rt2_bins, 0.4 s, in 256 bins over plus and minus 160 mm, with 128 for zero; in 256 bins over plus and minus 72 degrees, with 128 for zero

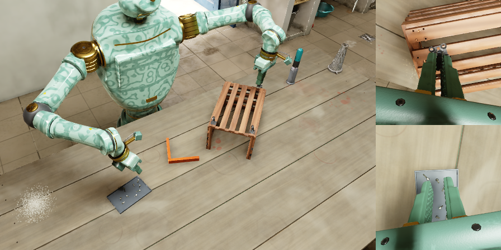R 533 -254 112, 3 34 -94, 93 35 15, 17. L 468 386 221, 0 -12 -99, 31 -94 11, 8. Base. Camera 1196 -448 1038, -59 37 -72, 53 85 1

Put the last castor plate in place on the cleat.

0 127 98 102 104 123 189 225 125 146 102 136 128 117 255 128 128 128
